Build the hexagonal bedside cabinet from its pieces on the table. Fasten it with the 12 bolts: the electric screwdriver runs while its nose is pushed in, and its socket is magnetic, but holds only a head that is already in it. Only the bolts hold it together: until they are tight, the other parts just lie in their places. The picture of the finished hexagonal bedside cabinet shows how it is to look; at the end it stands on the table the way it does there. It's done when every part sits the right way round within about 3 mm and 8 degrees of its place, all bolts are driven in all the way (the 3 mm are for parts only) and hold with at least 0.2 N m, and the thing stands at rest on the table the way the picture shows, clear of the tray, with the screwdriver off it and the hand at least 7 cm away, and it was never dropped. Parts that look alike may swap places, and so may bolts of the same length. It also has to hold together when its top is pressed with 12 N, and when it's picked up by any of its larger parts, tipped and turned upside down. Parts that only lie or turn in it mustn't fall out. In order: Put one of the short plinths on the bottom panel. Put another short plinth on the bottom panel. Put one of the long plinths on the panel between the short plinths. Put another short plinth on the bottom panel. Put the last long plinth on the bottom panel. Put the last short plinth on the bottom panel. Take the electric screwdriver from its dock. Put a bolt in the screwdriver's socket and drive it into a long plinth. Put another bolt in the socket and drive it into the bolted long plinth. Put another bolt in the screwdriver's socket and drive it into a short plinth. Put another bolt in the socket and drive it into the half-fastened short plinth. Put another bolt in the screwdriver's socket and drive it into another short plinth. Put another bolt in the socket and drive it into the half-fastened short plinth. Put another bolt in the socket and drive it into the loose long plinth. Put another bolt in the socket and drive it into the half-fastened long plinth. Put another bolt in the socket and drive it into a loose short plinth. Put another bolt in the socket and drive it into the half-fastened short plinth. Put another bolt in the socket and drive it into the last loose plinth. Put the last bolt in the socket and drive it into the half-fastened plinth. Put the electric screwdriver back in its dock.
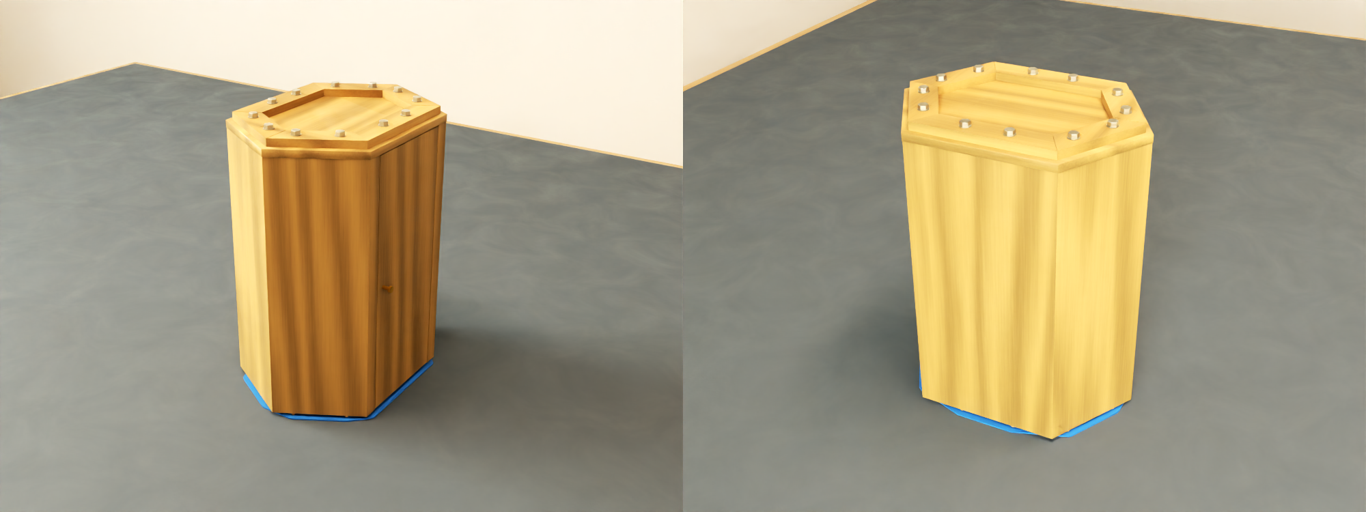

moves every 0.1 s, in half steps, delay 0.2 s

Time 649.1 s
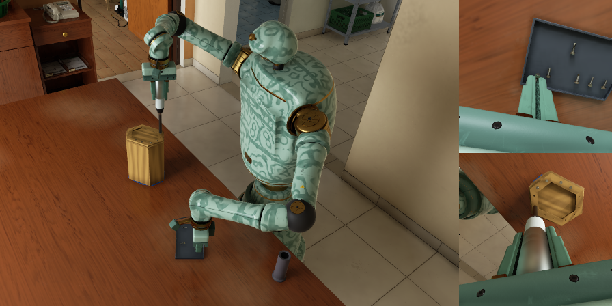C538 R456694569500600500403500475031e462652640 L500775471499600502495498600003e567704447

L447446565544542519500
L445444569544542522500
R500508500 L445444571543540526500
L446444570544538529500
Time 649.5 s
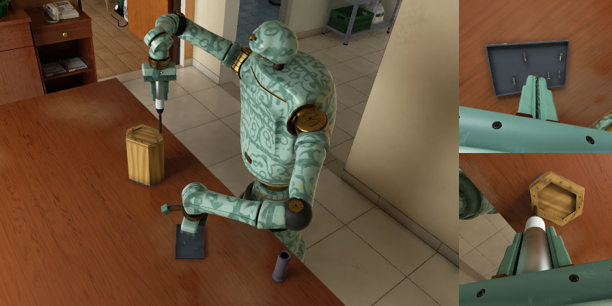C538 R456694570500600500403500475031e462652640 L490764482493595530523472593003e564703448

R500508497 L447444565543536533500
L450442562543534536500
L453442559543532539500
L453440559542528540500
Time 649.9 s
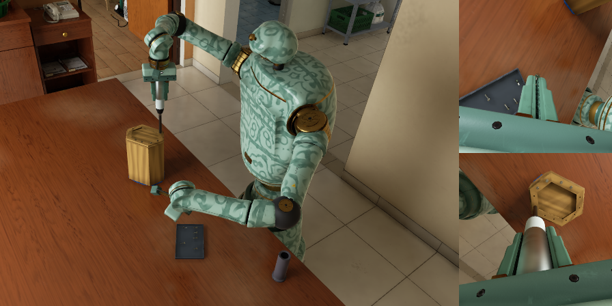C538 R456694569500600500403500475031e462652640 L479752497488579560555455570003e556706451

L450438562541524545500
R500508503 L450440562539522546500
L450440560539518546500
L450440560539516546500
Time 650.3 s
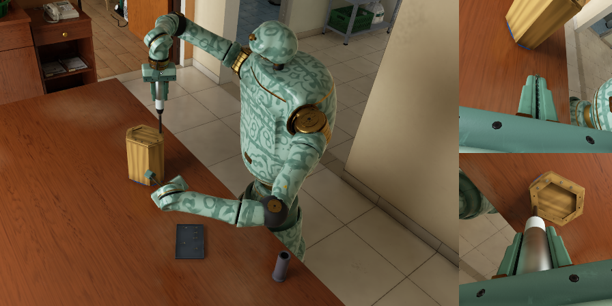C538 R456694569500600501403501475031e462652640 L469740509484553583581458542003e549712457

L451442558538512548500
R500508500 L455444553538508548500
L464454543532506540500
R500508500 L476468532522504529500
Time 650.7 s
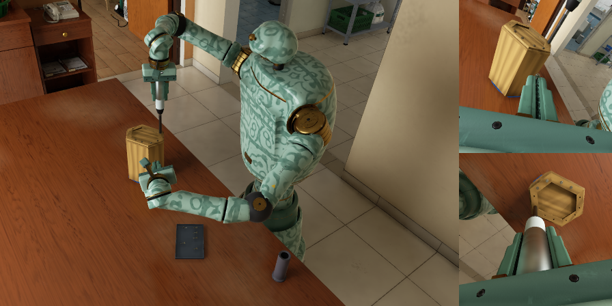C538 R456695570500600500403500475031e462652640 L458727522483521596596480522003e540718467

R500508500 L486482520513502516500
L495492509505500507500
R500508500
hold
